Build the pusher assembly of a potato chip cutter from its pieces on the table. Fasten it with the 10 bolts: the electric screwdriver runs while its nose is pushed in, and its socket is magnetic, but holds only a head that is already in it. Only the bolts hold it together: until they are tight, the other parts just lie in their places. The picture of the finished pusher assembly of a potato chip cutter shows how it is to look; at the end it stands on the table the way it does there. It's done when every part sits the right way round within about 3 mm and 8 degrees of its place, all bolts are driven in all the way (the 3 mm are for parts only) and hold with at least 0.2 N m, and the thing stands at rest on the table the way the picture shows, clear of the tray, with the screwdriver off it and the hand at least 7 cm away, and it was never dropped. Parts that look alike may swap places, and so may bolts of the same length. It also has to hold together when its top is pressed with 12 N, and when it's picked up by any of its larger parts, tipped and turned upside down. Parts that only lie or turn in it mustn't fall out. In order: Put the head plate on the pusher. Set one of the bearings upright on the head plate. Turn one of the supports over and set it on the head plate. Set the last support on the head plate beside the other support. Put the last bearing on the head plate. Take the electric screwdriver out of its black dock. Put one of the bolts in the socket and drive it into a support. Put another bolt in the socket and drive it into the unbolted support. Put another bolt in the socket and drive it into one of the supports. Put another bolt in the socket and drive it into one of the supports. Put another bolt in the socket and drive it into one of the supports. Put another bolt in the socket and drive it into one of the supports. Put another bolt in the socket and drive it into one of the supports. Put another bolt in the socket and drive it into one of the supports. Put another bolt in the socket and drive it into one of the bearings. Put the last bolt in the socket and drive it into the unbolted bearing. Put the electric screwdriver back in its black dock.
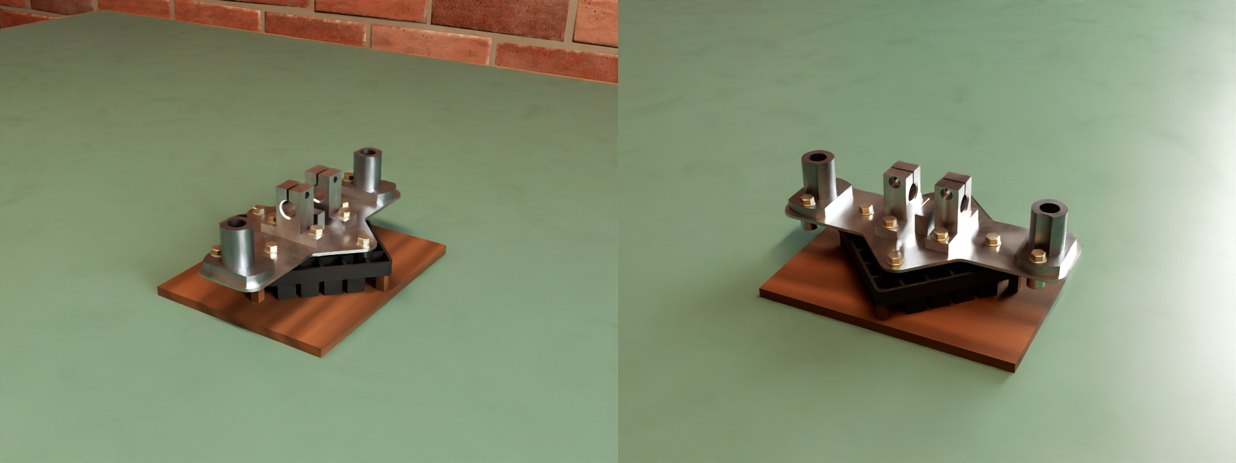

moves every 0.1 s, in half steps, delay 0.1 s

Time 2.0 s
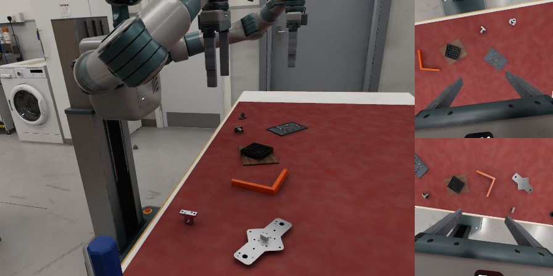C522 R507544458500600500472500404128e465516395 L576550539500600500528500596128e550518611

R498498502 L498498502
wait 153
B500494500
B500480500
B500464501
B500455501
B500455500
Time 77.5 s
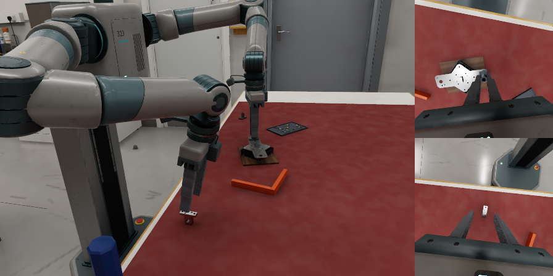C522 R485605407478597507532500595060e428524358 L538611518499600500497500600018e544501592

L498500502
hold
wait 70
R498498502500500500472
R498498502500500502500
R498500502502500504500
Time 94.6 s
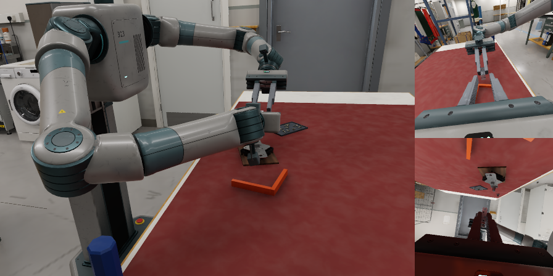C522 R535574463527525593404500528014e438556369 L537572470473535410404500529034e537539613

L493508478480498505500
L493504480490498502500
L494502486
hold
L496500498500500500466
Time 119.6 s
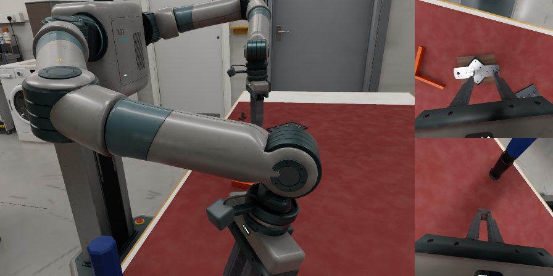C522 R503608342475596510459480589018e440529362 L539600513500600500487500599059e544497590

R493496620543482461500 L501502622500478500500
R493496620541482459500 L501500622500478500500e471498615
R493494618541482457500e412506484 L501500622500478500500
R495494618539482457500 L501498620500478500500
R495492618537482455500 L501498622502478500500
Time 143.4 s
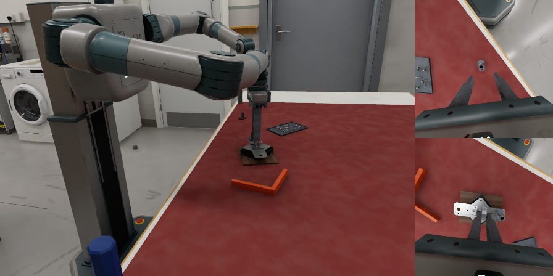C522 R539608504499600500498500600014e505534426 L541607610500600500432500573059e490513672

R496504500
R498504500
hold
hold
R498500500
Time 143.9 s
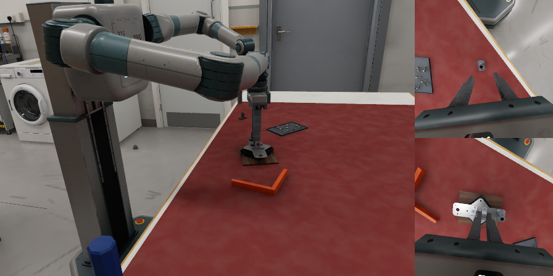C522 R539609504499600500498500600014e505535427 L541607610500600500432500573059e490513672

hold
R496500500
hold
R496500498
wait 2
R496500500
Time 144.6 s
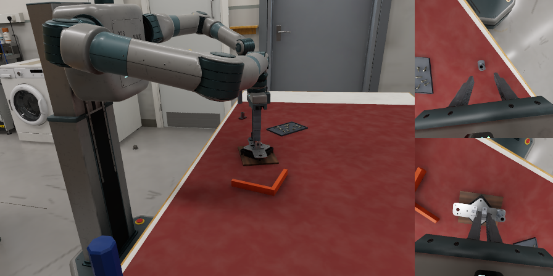C522 R538609504500600500498500600014e505535427 L541607610500600500432500573059e490513672

hold
hold
hold
hold
hold
hold
hold
hold
hold
hold
hold
hold
hold
hold
hold
hold
hold
hold
hold
hold
hold
hold
hold
R498500500
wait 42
L498498498500500500478
L496502496
L492508490
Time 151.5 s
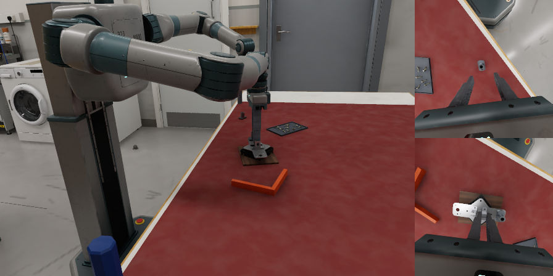C522 R538609504500600500498500600014e505535427 L541607610500600500432500573037e490513672

L483520480
L479532475
L477540475
L481542479
L488536486
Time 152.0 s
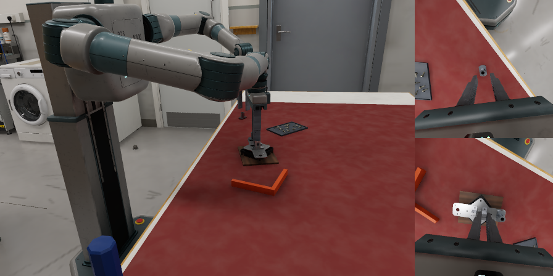C522 R538609504499600500498500600014e505535427 L538614606500600500432500573037e494514670

L494528494
L498518500
hold
L498502498
hold
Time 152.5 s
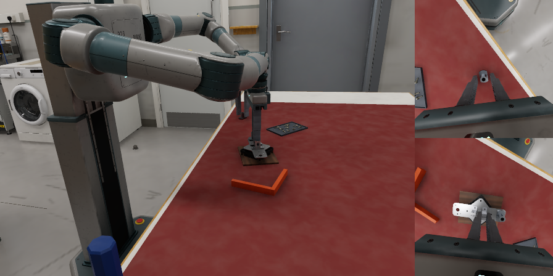C522 R538609504499600500498500600014e505535427 L537619605500600500432500573037e495515669

L498498498500500500462
hold
hold
hold
hold
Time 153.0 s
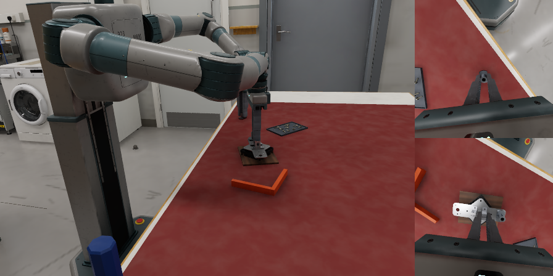C522 R538609504499600500498500600014e505535427 L537619605500600500432500573018e495515669

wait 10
R496500500502500500515
R496500500502500500507
R498500498
hold
hold
R498496498 L498494500
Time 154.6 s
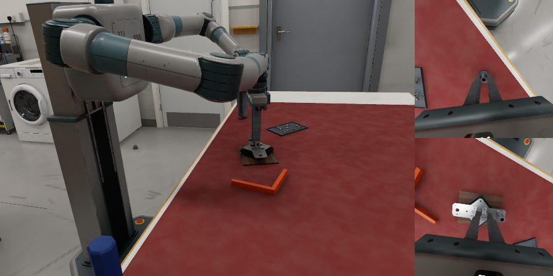C522 R538609504499600500498500600021e505536426 L537619605500600500432500573018e495515669

R498492498 L498488498
R498482498 L498472496
R496470498 L496456490
R494460494500498500500 L497438474500504500500
R492454486500496500500 L497426456502508500500
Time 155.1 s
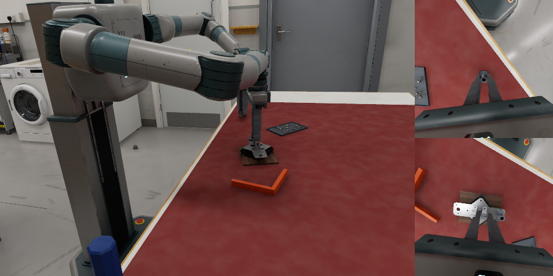C522 R538606504500600501498499600021e505533426 L537614604500600500432500573018e494514670

R485454466500492500500 L498416434502512500500
R474458445500486500540 L500416418500514500500
R462466419500480502540 L501428402500516500500
R455470401500476500540 L499446392500518500500
R451474391500474500511 L499468382500520500500
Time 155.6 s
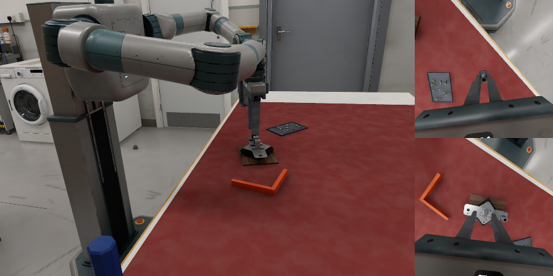C522 R533597493500600500488500599068e500528412 L537597587500600500440500580018e507508661

R449474389500472502500 L499482376500522500500e597474403
R449474391500472502500 L499492372498522502500
R451474391500472502500 L500496372498522500500
R451474391498472500500 L501498374498522500500e581486382
R449472389498472500500e420474414 L500496372498522500500
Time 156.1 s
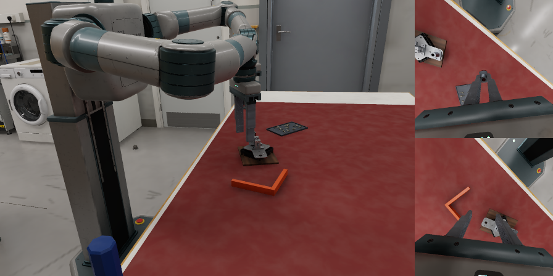C522 R523592469500600501466499594070e484523390 L538594559500600501454499589018e528503637

R449472389500472500500 L500498372500522500500
R449472389500472502500 L500498370500522500500
R451472391500472502500 L498500370500522500500
R451472391498472502500 L500498372498522500500e543502373
R451472391498472500500 L501498374498522498500
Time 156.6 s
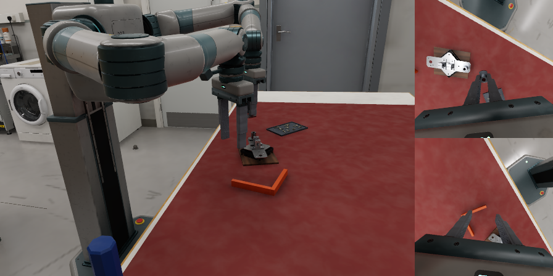C522 R512585443500600501446499584070e462518371 L539594530499600502470498595018e541502607

R451472391500472500500 L501498374498522498500
R449474391500474500500 L499504374498522498500e519510375
R451472391500474502500e393486457 L499508376498520500500
R451472393498472502500 L501518380498520500500
R453470393498472500500 L501528388498520500500
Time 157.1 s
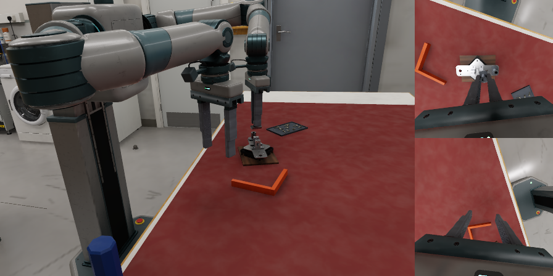C522 R501580418500600501429499571070e436515360 L539596501499600501487499599018e545503579

R451472395498472500500 L499542408498516498500
R451472395498472500500 L500548430498512498500
R451472395498472500500 L499550458498508498500
R451472395498472500500 L500546482
R451472395500472500500 L500532496
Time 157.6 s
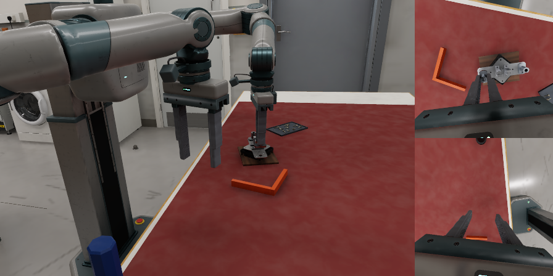C522 R491574394500600500415500553070e413513356 L539606483499600501497499600018e545512563

R449472395500472502500 L500518500
R449472393498472502500
R451472391498472500500
R451474391498472500500
R451474391498472500500
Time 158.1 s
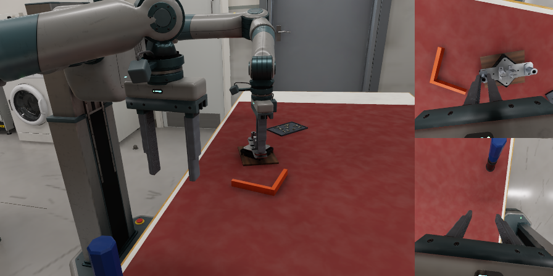C522 R480568369500600501406500533070e395513356 L539609483500600500498500600018e545514563

R451478393498472500500
R453484393498472500500
R451490393498472500500
R451494395498474500500
R455496407498476500500
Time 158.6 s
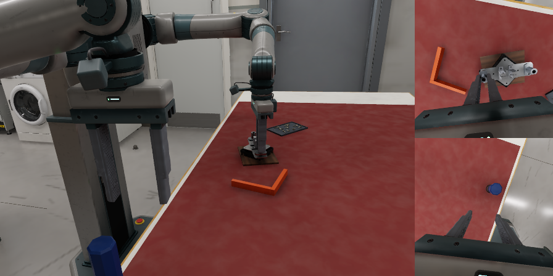C522 R469564344500600501401500512070e386513357 L539609483500600500498499600018e545514563

R464496423498480500500
R477498449498486500500
R487498470496492500500
hold
R496496498498498500500
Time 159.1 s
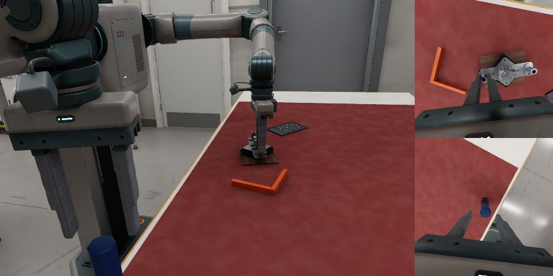C522 R463565330500600501400500499070e384513358 L539609483500600501498499600018e545514563

hold
hold
hold
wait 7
L498500504
L498502504
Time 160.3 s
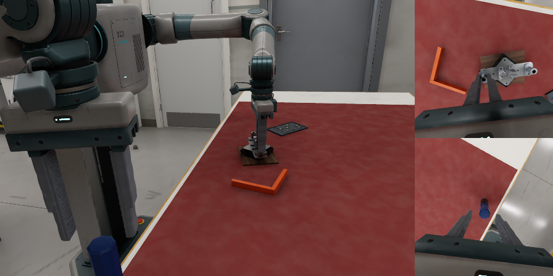C522 R463564329500600500400500499070e384513358 L539609483500600501498499600018e545514563

L498504504
hold
L498502502
L498502502
L498502502
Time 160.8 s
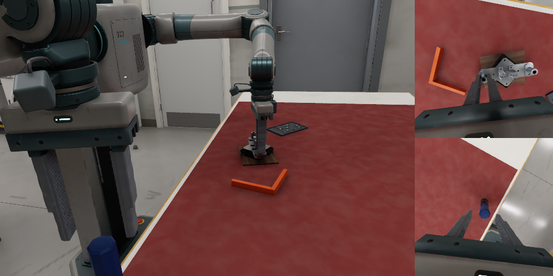C522 R463564329500600500400500499070e384513358 L539610483500600501498499600018e545515563

hold
L500500504
L498500504
hold
L496498502e500496492
L496498500
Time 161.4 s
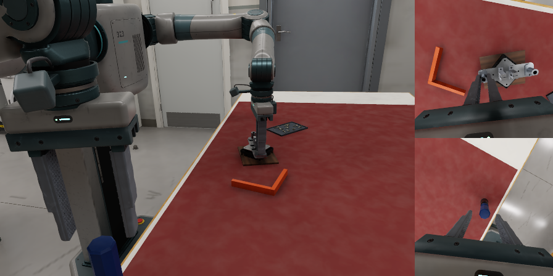C522 R463564330500600500400500499070e384513358 L539611483500600500498500600018e545515563

L498498500
hold
L500498502
hold
L500500502
hold
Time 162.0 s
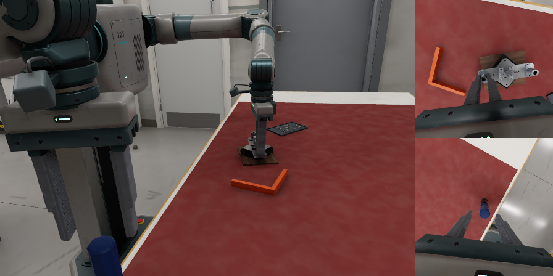C522 R463564330500600500400500499070e384513358 L539611483500600501498499600018e545515563

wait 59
R500498502500502500484
R500500502500504500500
R498504502500508500500
R496514502498514500500
R494528500498520500500
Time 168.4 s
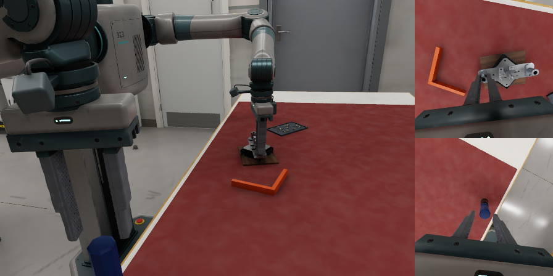C522 R463565329500600500400500502054e384513358 L539611483500600501498499600018e545515563

R494546500500520500500
R496562500500516500500
R496572502
R498576502
R498574502
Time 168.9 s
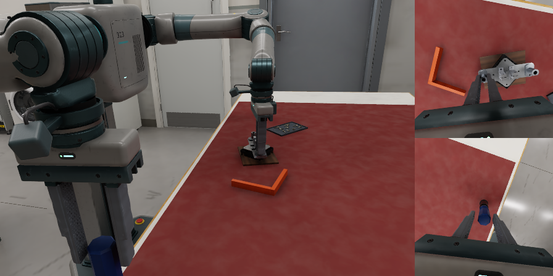C522 R463578329499600500401500514054e382514358 L539611483500600501498499600018e545515563

R498566502
R498554502
R498538504
R500520502
R498510502
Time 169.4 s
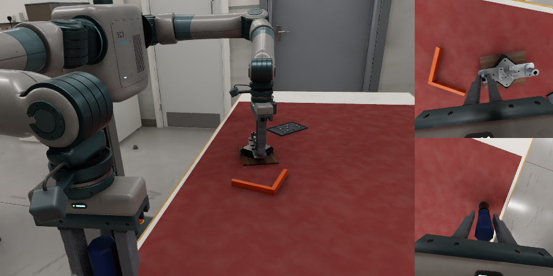C522 R463592329500600500401500514054e383515358 L539611483500600501498499600018e545515563

R498502502
hold
hold
R500496502500500500460
R500496502500500500460
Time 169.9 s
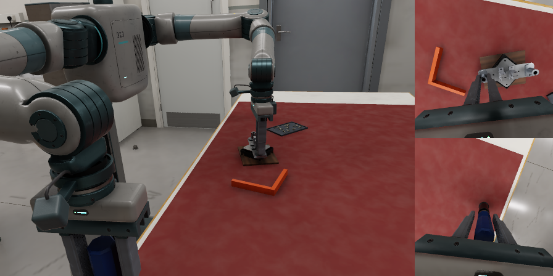C522 R463593329500600500401500514050e383515358 L539611483500600500498499600018e545515563

R500496502500500500460
R500498502500500498490
R500498502500500498490
R500498502500500498490
hold
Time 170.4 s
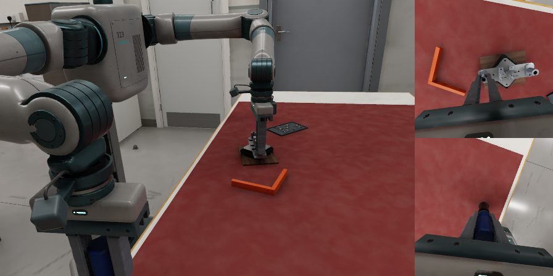C522 R462592329500600500401500514034e382515358 L539611483500600500498500600018e545515563

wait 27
L498500502500500500514
L498500502500500500507
hold
hold
R500496502 L500496502
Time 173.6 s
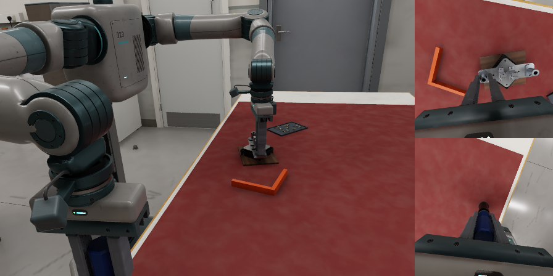C522 R462592329500600500401500514034e382515358 L539611483500600501498499600025e545515563

R500494502 L498494502
R500488502 L498488502
R500476502 L498478502
R502456502 L500468506
R500434504 L502460510500498500500
R498418504 L507458522500492500500
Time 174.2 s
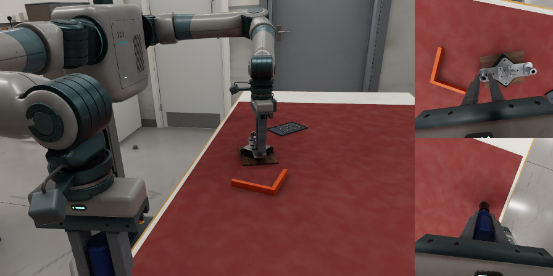C522 R463588329500600500401500514034e382515358 L539607483500600501498499600025e545512564

R498406504 L517462542500484500500
R500404504 L528472563500474500540
R504402510 L538484587500466500540e504484578
R511410524500496502500e526496495 L545492601500462500540
R521428545500490502500 L549496607500460500540
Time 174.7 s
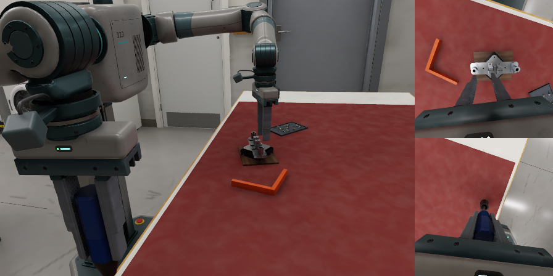C522 R463568330500600500401500514034e383512358 L545601495500600501480499598066e546507579

R534454569500482502500 L549498607500458500534e493498594
R548474591500478500500e540502493 L551496607500458500500
R557486602500474500500 L551498607500458500500
R559488612500474500500 L551498607500458500500
R557490614500472500500 L551500609500456500500
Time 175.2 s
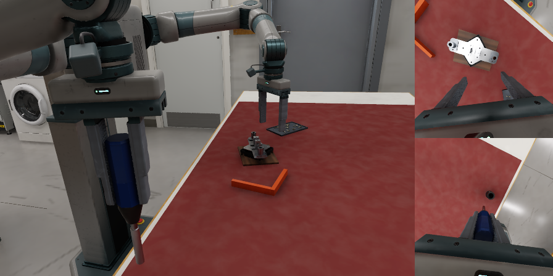C522 R473560347500600499400500498034e392513356 L557600519500600500450500586100e543506601

R557492614502472500500 L551498609502456500500
R557492612502472500500 L549498607502458500500e476500575
R557494612502474500500e578498498 L547498605500458500500
R557494612500474498500 L549500605500458498500
R559492614500472498500 L549502607500458498500
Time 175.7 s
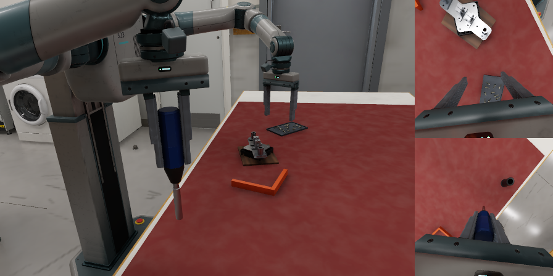C522 R486560372499600499403499477034e407513355 L568601543499600500424500565100e537506620

R559494614502472500500 L547512607502458500500
R559492612502472500500e606500511 L547520605500458500500
R559492610502472500500 L545526597500462500500
R559490610500474500500 L538528585500468498500
R559488612500474500500e615496529 L530524565502474498500
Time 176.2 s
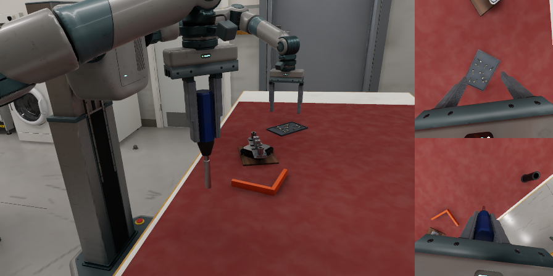C522 R500559397500600500410500457034e431514358 L579605566499600500407499537100e531510632

R559490612500472500500e613484535 L519516541502484498500
R557490612502472500500e607470541 L509508522500490500500e500506500
R557492612502472500500
R557494612502474498500e607484553
R557494612500472498500 L498500502e502506496
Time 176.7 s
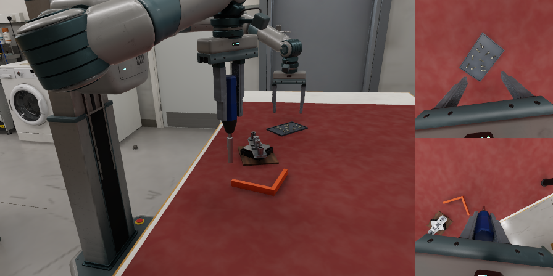C522 R514557423499600500421499438034e456510368 L582608573499600500404499527100e530511634

R557492612500472498500e600468565 L500496500
R557492612500472498500e598462571 Le502510498
R559488612500474498500
R557490612502474500500e590484586
R557488612502472500500 Le504502496
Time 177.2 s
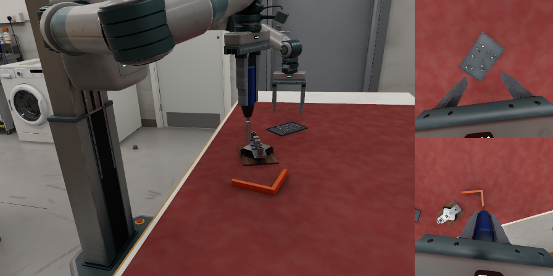C522 R527557448500600499436499423034e479504384 L583608573499600500404499527100e530511634

R557492612502472498500
R557492612500472498500
R559492610500474498500
R557494608500474498500
R557494606502474498500
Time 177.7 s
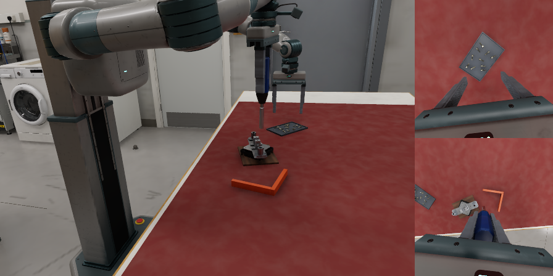C522 R541556474499600499454499411034e497502406 L583608573499600500404499527100e530511634

R553494601502474498500
R546492589502478498500
R536492569500482498500
R521494543500488498500
R511494522
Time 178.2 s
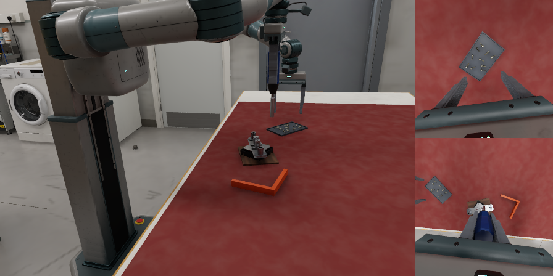C522 R552555495499600500471499404034e506501425 L583608573499600500404499527100e530511634

hold
hold
hold
hold
R496496500
